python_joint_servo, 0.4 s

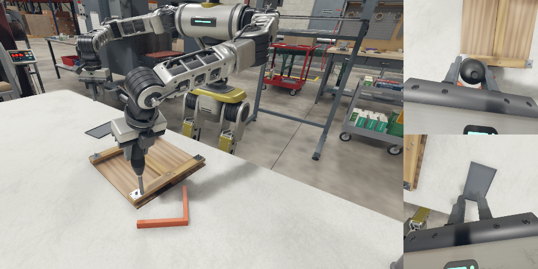R joints 65 65 -77 107 77 -84 6, 409 -311 172, 0 0 -100, 58 -82 0, 24. L joints 80 19 -95 40 115 -76 -89, 580 134 174, -10 -40 -91, -97 25 0, 36. Torso joints 479. Base. Camera 857 522 481, -73 -49 -48, -58 82 4
right.servo_j([1.138, 1.134, -1.346, 1.862, 1.348, -1.463, 0.106])
right.gripper.move(0.024)
left.servo_j([1.404, 0.338, -1.657, 0.705, 2.014, -1.329, -1.553])
left.gripper.move(0.036)
torso.move(0.479)
base.move(0.000, 0.000, 0.000)

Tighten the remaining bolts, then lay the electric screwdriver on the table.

right.servo_j([1.139, 1.131, -1.346, 1.859, 1.349, -1.465, 0.105])
left.servo_j([1.395, 0.331, -1.659, 0.693, 2.012, -1.326, -1.560])
left.gripper.move(0.025)
